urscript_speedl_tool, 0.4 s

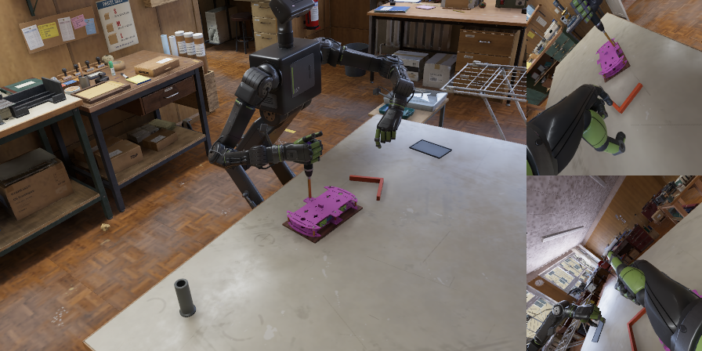R 133 727 1408, 82 -4 57, 57 -7 -82, 0, tips 65 95 80, 22 41 73, 5 39 72, -12 38 71, -28 41 73. L 397 865 1600, 0 100 0, 65 0 76, 39, tips 15 -10 115, 15 -84 116, 6 -44 74, -10 -40 66, -21 -39 59. Base. Camera 1759, -5 52 85, 100 9 0

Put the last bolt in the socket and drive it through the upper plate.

speedl(in_tool([-0.006, -0.001, 0.001, 0.00, 0.00, 0.00]), a=5) # right
rq_move(255) # right
set_thumb([0.000, 0.000, 0.000]) # right
set_index([0.000, 0.000, 0.000]) # right
set_middle([0.000, 0.000, 0.000]) # right
set_ring([0.000, 0.000, 0.000]) # right
set_little([0.000, 0.000, 0.000]) # right
speedl(in_tool([0.000, 0.000, 0.000, 0.00, 0.00, 0.00]), a=5) # left
rq_move(151) # left
set_thumb([0.000, 0.000, 0.000]) # left
set_index([0.000, 0.000, 0.000]) # left
set_middle([0.000, 0.000, 0.000]) # left
set_ring([0.000, 0.000, 0.000]) # left
set_little([0.000, 0.000, 0.000]) # left
set_base([0.000, 0.000, 0.000])
